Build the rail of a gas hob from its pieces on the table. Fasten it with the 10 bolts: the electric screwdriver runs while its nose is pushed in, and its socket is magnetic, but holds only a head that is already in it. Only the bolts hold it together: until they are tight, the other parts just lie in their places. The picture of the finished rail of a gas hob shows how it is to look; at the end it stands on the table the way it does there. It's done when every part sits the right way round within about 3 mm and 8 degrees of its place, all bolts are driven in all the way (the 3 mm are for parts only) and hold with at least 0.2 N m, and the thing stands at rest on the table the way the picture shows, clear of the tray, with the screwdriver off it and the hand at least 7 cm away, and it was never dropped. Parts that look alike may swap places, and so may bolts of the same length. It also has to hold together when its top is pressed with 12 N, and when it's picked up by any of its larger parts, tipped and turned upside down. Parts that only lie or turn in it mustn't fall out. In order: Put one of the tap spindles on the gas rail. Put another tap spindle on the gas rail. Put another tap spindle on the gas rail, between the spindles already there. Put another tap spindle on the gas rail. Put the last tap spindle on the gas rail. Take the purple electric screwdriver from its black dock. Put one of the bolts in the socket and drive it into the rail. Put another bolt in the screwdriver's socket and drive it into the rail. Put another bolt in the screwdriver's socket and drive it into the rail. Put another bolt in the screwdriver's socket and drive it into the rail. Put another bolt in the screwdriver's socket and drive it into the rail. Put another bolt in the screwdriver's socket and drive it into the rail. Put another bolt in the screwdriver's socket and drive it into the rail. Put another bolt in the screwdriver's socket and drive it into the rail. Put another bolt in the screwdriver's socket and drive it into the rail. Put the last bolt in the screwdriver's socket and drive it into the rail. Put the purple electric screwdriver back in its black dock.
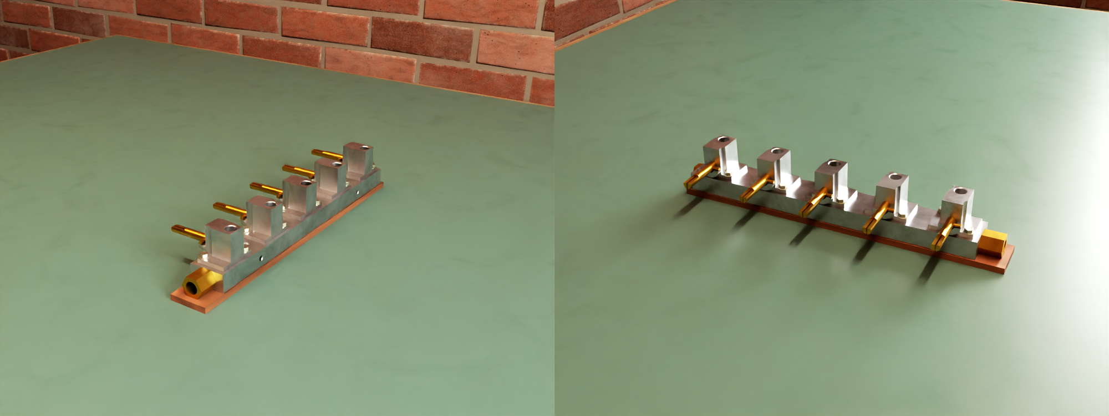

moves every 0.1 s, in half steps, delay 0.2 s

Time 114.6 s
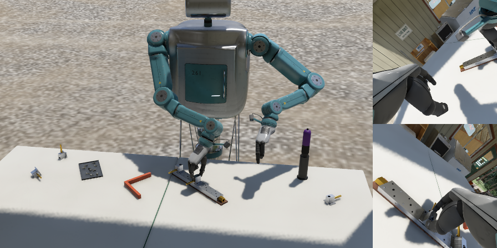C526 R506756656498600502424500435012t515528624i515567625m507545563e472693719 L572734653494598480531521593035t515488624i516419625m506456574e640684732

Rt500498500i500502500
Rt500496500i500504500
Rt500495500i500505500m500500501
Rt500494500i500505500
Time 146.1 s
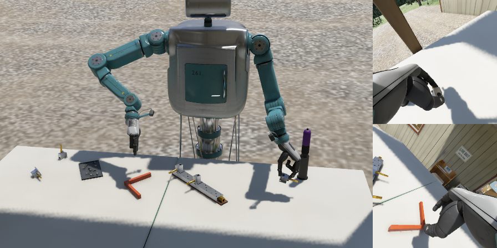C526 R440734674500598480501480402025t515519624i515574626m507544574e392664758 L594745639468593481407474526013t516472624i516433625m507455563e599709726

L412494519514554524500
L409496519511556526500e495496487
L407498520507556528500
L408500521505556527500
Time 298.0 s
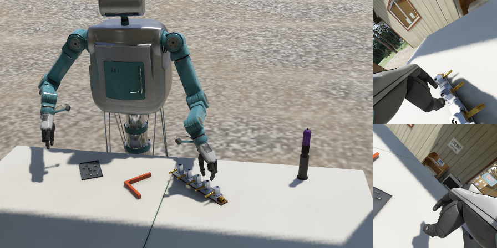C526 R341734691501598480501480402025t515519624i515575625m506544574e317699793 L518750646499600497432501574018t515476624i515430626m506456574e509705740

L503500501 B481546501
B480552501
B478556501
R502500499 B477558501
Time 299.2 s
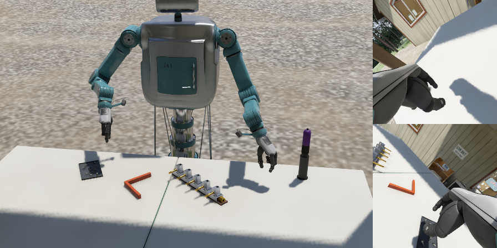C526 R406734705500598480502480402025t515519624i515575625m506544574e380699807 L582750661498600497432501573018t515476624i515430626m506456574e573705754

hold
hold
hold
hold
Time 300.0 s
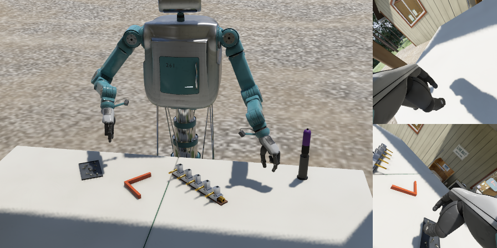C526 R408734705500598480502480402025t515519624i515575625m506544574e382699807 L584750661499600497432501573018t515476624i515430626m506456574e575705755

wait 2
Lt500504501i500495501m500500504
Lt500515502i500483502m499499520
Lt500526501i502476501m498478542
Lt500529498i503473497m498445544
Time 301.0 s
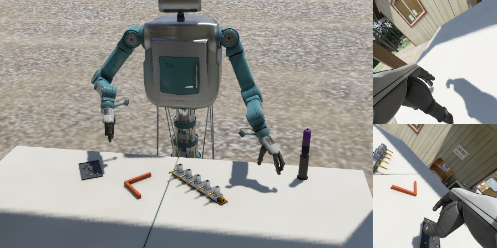C526 R408734705500598480502480402025t515519624i515575625m506544574e382699807 L584750661499600497432501573093t515510624i518398625m504406626e575705755

Li501499500
hold
hold
hold
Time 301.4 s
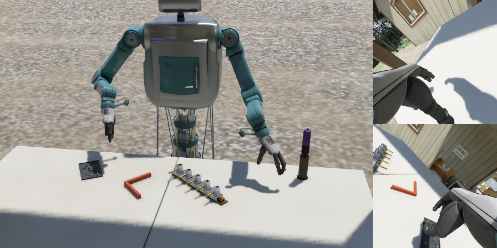C526 R408734705500598480502480402025t515519624i515575625m506544574e382699807 L584750661499600497432501573096t515512623i521394624m504394625e575705755

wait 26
Li500501500
L501494502500502496500
L504488502503504489500t500496501i500502501m500503500
L512482505506510475500i500503501m500504500
L518480508508516463500t500494501i500506501m500502500
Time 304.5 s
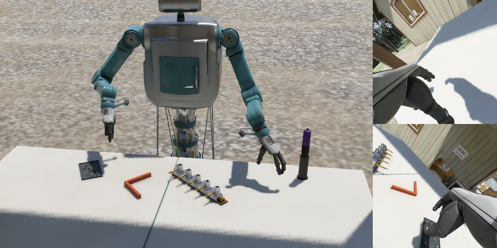C526 R408734705500598480502480402025t515519624i515575625m506544574e382699807 L585750662500600497432502574096t515512623i521395624m504394625e575705755

L524480509512518453500t500495501i500506501m500505500
L527482510517520446500t500495501i500502501m500502500
L528480509519518442500t500486502i500507501m500505500
L528482509522516443500t500481502i500511502m500506501
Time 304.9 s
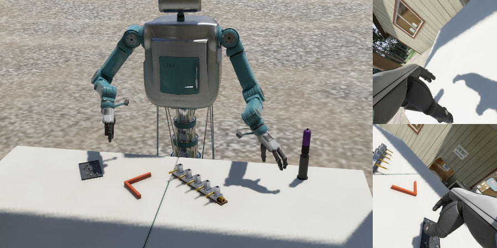C526 R408734705500598480502480402025t515519624i515575625m506544574e382699807 L589746663525597502442513581091t515506624i521401626m504398625e578704755

L530484508525512444500t501475500i500516501m500509500
L532486507526510445500t501480499i500512500m500508500
L529488506529508446500t501485498i500511499m500507500
L529486506530504445500t501488496i500510498m500508499
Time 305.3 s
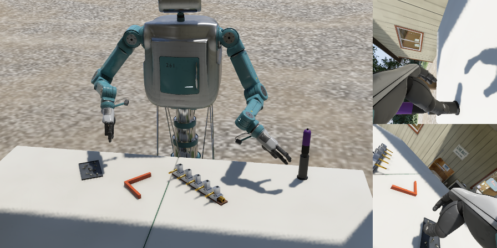C526 R408734705500598480502480402025t515519624i515575625m506544574e382699807 L597741665563577511460520589063t515487626i521412628m504405626e579702752

L533486509531502447500t500498498i500504498m500505499
L537488508532500449500t499512500i500495499m500502500
L537488508533496450500t498521502i500490500
L533488509531494454500t499518501i500491500
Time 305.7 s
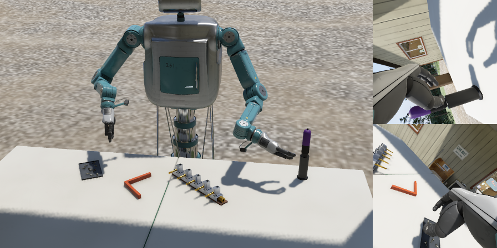C526 R408734705500598480502480402025t515519624i515575625m506544574e382699807 L605736667589542521471514595035t517470623i521426626m504415625e578700747

L523492507524494465500
L516496504516496479500
L507498500507498491500
hold
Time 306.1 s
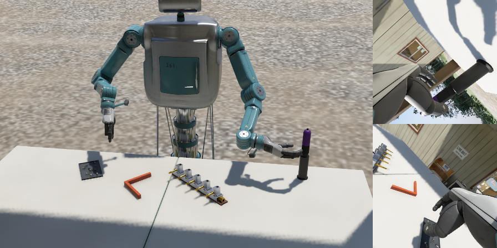C526 R408734705500598480502480402025t515519624i515575625m506544574e382699807 L612733669595505529470502596061t515490625i521415625m504415625e574698742

L500500500500500500500
L500500500
hold
hold
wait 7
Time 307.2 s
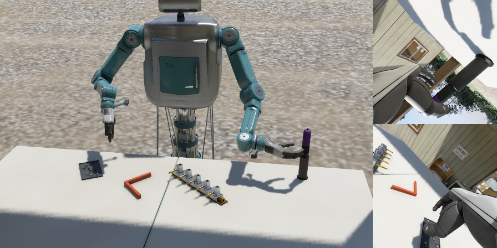C526 R408734705500598480502480402025t515519624i515575625m506544574e382699807 L613732670595500530470500595062t515492625i521415625m504415625e573698741

L506500503
L515500505
L527500507
L537498508
L547500512
L550502515
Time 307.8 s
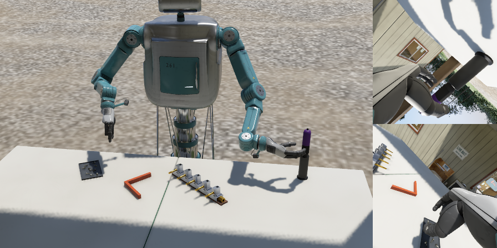C526 R408734705500598480502480402025t515519624i515575625m506544574e382699807 L616732670595500530470500595062t515492625i521415625m504415625e575698742

L553502515
L554500517
L546500515
L537502511
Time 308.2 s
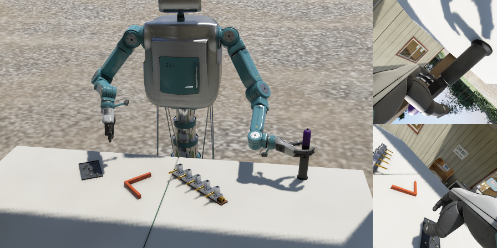C526 R408734705500598480502480402025t515519624i515575625m506544574e382699807 L627732673595500530470500595062t515492625i521415625m504415625e581697745

L526500508
L517498506
L512498505
L509500504
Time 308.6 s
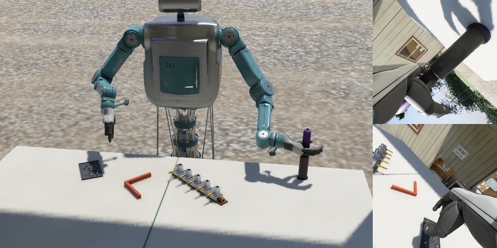C526 R408734705500598480502480402025t515519624i515575625m506544574e382699807 L635732676595500530470501595062t515492625i521415625m504415625e586696748

hold
hold
hold
hold
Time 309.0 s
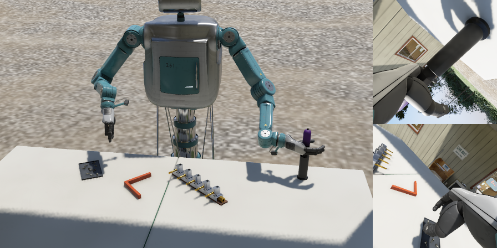C526 R408734705500598480502480402025t515519624i515575625m506544574e382699807 L637732677595500530470501595062t515492625i521415625m504415625e587696749

hold
Lt500499500i500503500
Lt505489500i500522493m500512496
Lt511473496i500544470m501532483
Lt515460489i500539447m501542458
Lt512461484i500519451m501532450
Lt508469482i500500473m500513460
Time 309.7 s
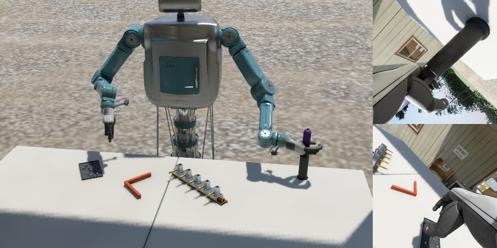C526 R408734705500598480502480402025t515519624i515575625m506544574e382699807 L637732677595500530470501595014t523474623i521451606m505438614e587696749

Lt503482487i500498489
Lt503494494i500497491m500499489
Lt501495495i500497490m500498489
Li500496489m501497489
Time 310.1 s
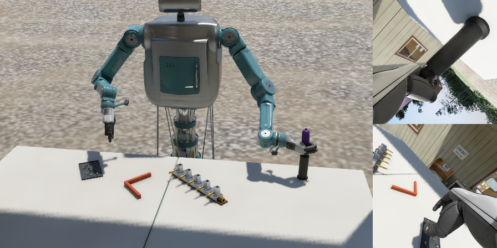C526 R408734705500598480502480402025t515519624i515575625m506544574e382699807 L637732677595500530470501595000t533440606i521462573m505462573e587696749

Lt500496497i500495489m501496490
Lt500498499i500494488m501495489
Lt500498499m500495488
Lt500497499i500493487m500494488
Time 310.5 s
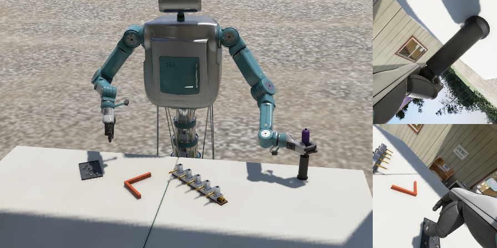C526 R408734705500598480502480402025t515519624i515575625m506544574e382699807 L637732677595500530470501595000t534437603i520462572m506463572e587696749

Li501492487m500494488
Li501492487m500493488
Lm500493487
Li501492487m501492487
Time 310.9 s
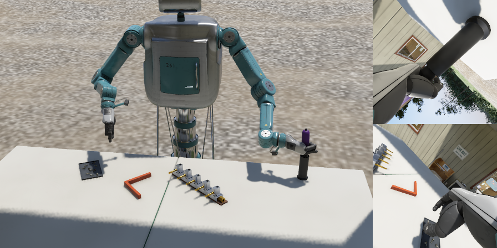C526 R408734705500598480502480402025t515519624i515575625m506544574e382699807 L637732677595501531469501595000t535437603i520463571m505463569e587696749

Lm501491487
L498494501i501492487
L498488501501502502500
L501476502498500504500i501492486e525488511
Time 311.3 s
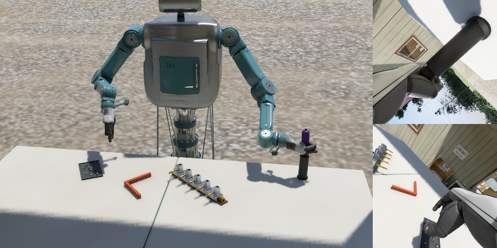C526 R408734705500598480502480402025t515519624i515575625m506544574e382699807 L637732677595501531469501595000t535437603i520463570m505463569e587696749

L504462502496500505500
L507448500496500505500
L504438500496500505500
L500426500498500504500i502492487
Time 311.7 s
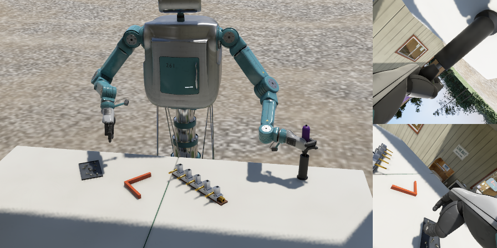C526 R408734705500598480502480402025t515519624i515575625m506544574e382699807 L638727677595504530470503595000t535437603i519464569m505464568e591694750

L498420501
L498416501
L498418501
L500424500
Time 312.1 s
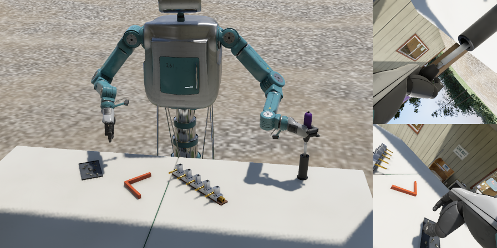C526 R408734705500598480502480402025t515519624i515575625m506544574e382699807 L638711677595506529470503595000t535437603i519464569m505464567e599689754

L500434500
L500448500
L499464498
L499482498m502490489
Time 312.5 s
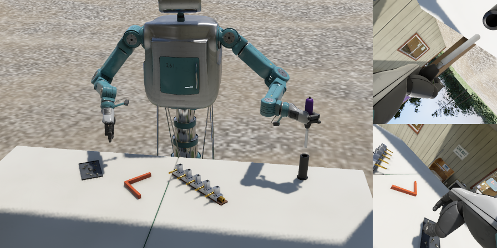C526 R408734705500598480502480402025t515519624i515575625m506544574e382699807 L638695677595506529470503595000t535437603i520464569m505464567e604683754

hold
hold
hold
hold
B504498500
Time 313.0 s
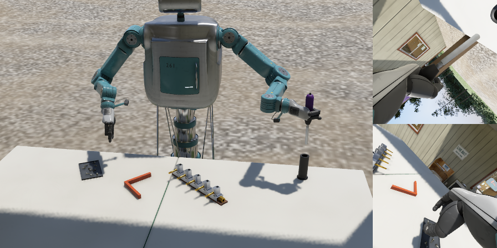C526 R408734705500598480502480402025t515519624i515575625m506544574e382699807 L637693677595506530470503595000t535437603i520464569m506464567e605682754

L500498500499500503500m501490490 B515495500
Li502492487e503492498 B529490500
B541486500
B549483500
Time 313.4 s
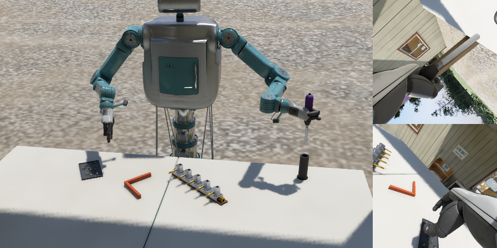C526 R406734701500598480502480402025t515519624i515575625m506544574e381699805 L636692673595507530470503595000t535437603i520464569m506463568e603682751

B553482500
B551482500
B545484500
B535488500
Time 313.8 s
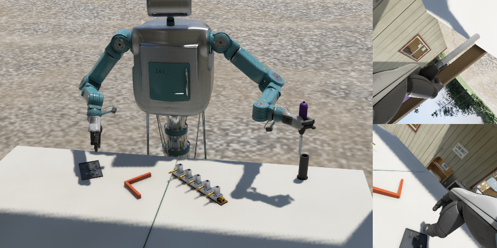C526 R395734680500598480502480402025t515519624i515575625m506544574e371699785 L624693652595507530470503595000t535437603i520464569m506463568e593681732

B523493500
hold
hold
Lm500490489
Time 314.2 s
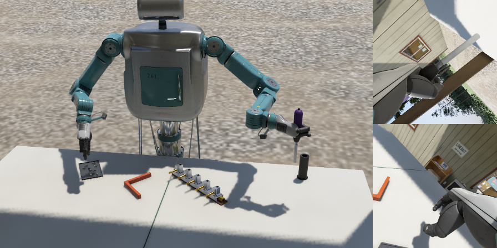C526 R388734666501598480502480402025t515519624i515575625m506544574e363699770 L617693638595507530470503595000t535437603i520464569m506463568e585681716

hold
hold
hold
hold
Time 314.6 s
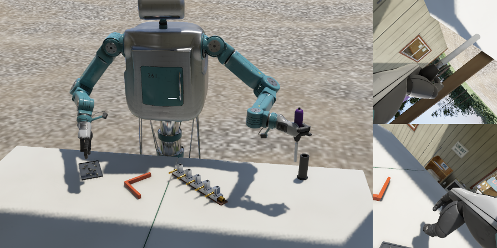C526 R388734668500598480502480402025t515519624i515575625m506544574e363699770 L618693639595507530470503595000t535437603i520464569m505463568e586681717

Li502492488
hold
hold
hold
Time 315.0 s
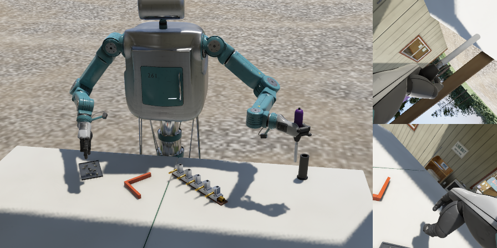C526 R388734668500598480502480402025t515519624i515575625m506544574e363699770 L618693639595507530470503595000t535437603i520464569m505463568e586681716

Rt500499500i500501500 Lm501490490
Rt499494501i499507501
Rt499484502i499518501
Rt500477501i500522500
Rt501477498i501521498 Lm502491489
Rt501484497i501514497
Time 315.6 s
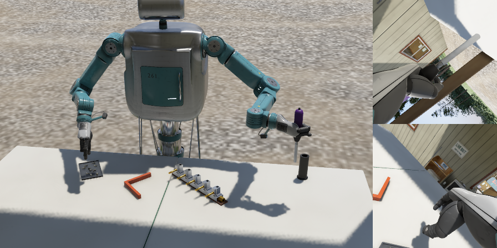C526 R388734667500598480502480402036t515512625i514583627m506544574e363699770 L618693639595507530470503595000t535437603i520464569m505463568e585681716

hold
hold
hold
hold
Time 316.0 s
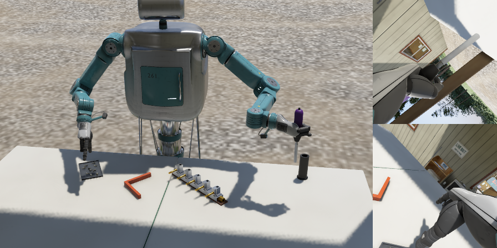C526 R388734667500598480502480402070t515489623i515605624m506544574e363699770 L618693639595507530470503595000t535437603i520464569m506463568e585681716

hold
Lm501490489
hold
hold
Lm500491489
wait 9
Li501492487
hold
hold
Lm501490490
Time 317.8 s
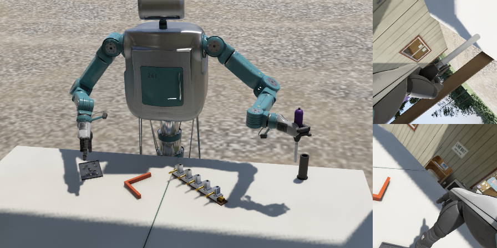C526 R388734668500598480502480402071t515488623i515605624m506544574e363699770 L618693639595507530470503595000t535437603i520464569m505463568e585681716

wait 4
Lm502490490
Li502492488
hold
hold
hold
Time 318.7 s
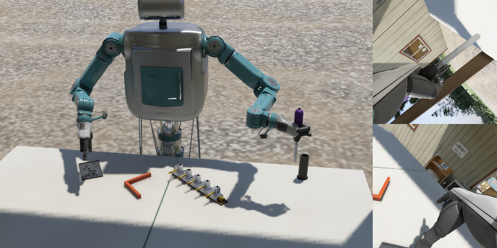C526 R388734668500598480502480402071t515488623i515605624m506544574e363699770 L618693639595507530470503595000t535437603i520464569m506463568e585681716

Lm501491489
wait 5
Lm500491489
Li502492487
hold
hold
hold
hold
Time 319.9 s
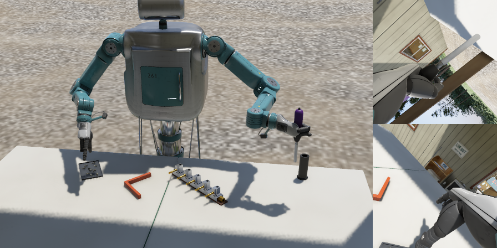C526 R388734668500598480502480402071t515488623i515605624m506544574e363699770 L618693639595507530470503595000t535437603i520464569m505463568e585681716

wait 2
R499502503t500503501i500497501 L496500500
R494506510504504500500t500508501i500492501 L482504501498504504500
R486512524509506499500t500511501i500489501 L466508501494510506500
R473522541513510499500t500512500i500487498 L444516503489516509500
R465530555518516499500t500510497i500487491 L424520505485522511500
R462532562520518498500t499510491i500486484 L409524507484526512500m501490490
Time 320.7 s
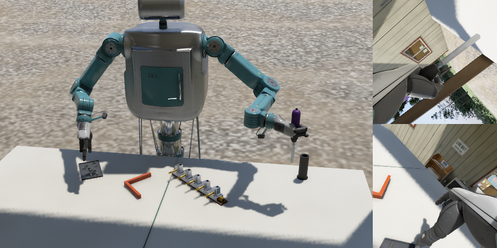C526 R387735670500599483500483401060t516496625i515597625m506544574e362699771 L614694639596509526473504596000t535437603i520464569m505463568e585682717

R464532558518516499500t500512483i501489485 L402524507483528515500
R470526543514512501500t500509485i501490491 L402526507484528516500
R478516527510508501500t501510490i501490497 L402526507485528518500e488522514
R488508512506504499500t501511497i501489500 L403526504485528518500
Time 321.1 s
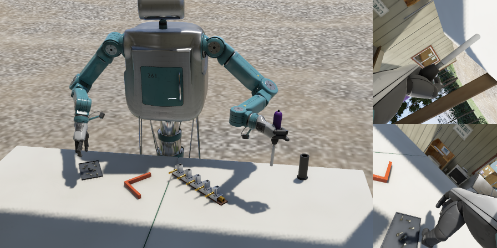C526 R379742683500600496488496401035t516511616i516578610m506544574e361696780 L596699640598519506491514599000t535437603i520464569m505463568e584687722

R496502505t501511499i501488500 L403524504487526517500
Rt501510500i501490500 L401524505488526519500
Ri501495500 L401526505488528519500e477524509
Rt501505500i501497500 L405528505489528520500
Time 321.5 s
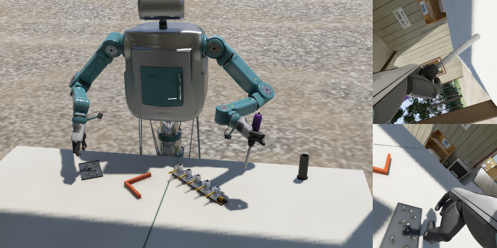C526 R376744687501600501484501401013t517525607i518564608m506544574e360695781 L572706640593532481511525596000t535437603i520464569m505463568e579694726

Rt500506500i500499500 L407530504490528522500
Rt500499498i501495498m500500499 L410528504492526521500
Rt500505496i501490495m500500497 L410526504492526521500
Rt501510494i502486492 L410526502493528523500e480514505
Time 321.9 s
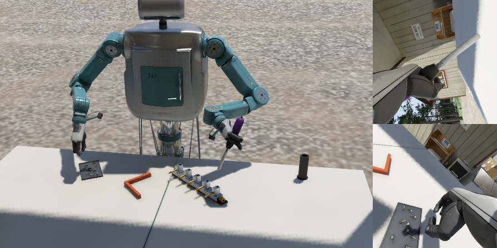C526 R376744687500600501484501401005t518532607i519560608m506544574e360695781 L553712640583541462524535591000t535437603i520464569m505463568e575698727

Ri502490495m500500497 L409528500493528523500
Rt500498503i498509504m500500503 L412526501495528524500
Ri497510505 L415524501497528523500
L414524504497528523500e483510498
